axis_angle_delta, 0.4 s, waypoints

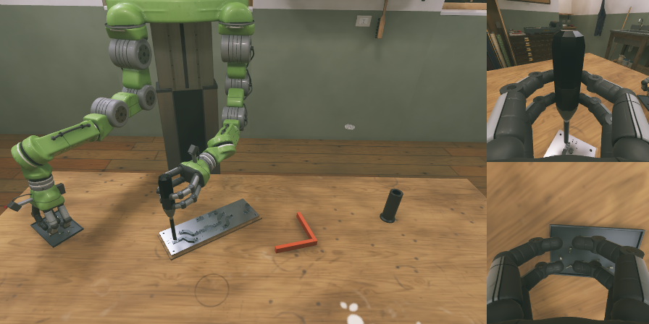R 520 -464 35, 13 -5 -99, -72 -70 -6, 11, tips 18 -13 131, 18 13 131, -18 14 130, -18 -14 131. L 638 -110 192, 70 -70 -12, -71 -71 -1, 27, tips 18 21 146, 18 -22 146, -18 -22 146, -18 21 146. Base. Camera 1292 -64 717, -81 20 -55, 23 97 1

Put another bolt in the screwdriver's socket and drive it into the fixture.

right position: 0.0 -0.6 -2.0; rotation: -0.49 0.35 -0.79 5.1; thumb: 0.0 0.0 0.0; index: 0.0 0.0 0.0; middle: 0.0 0.0 0.0; ring: 0.0 0.0 0.0
left position: -0.1 0.0 0.2; rotation: -0.45 -0.85 -0.27 0.1; gripper: 1.3; thumb: 0.0 -2.9 -1.4; index: -0.1 4.4 -2.6; middle: -0.1 4.3 -2.5; ring: -0.1 -4.2 -2.4
base: 0.0 0.0 0.0
